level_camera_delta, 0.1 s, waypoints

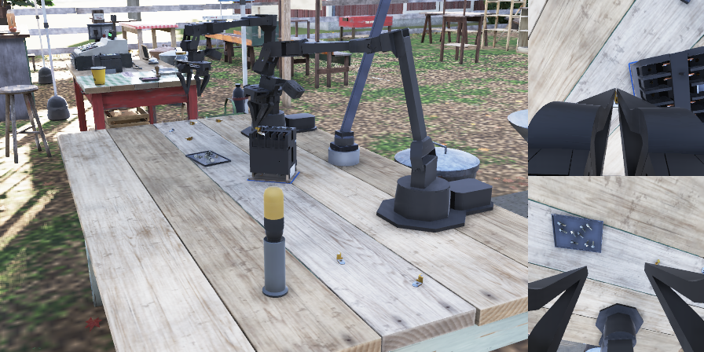R -247 315 1888, -3 100 -2, -69 -1 72, 66. L -26 342 1504, -21 98 3, 52 9 85, 2. Camera 525, -1 31 95, 100 2 0

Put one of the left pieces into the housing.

R499500500500501500500 L515488516508463497498
